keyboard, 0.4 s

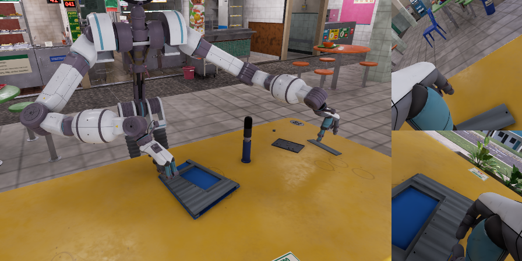R -136 642 944, 10 99 7, 71 -2 -71, 2, tips 24 42 133, 27 75 135, 9 54 93. L 674 626 1270, 2 100 1, -86 2 -51, 76, tips 21 7 154, 21 -124 154, 9 -54 93. Base. Camera 1458, -1 42 91, 100 3 0

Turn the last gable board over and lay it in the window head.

R> x1 L> z9 thumb 0 1 -1
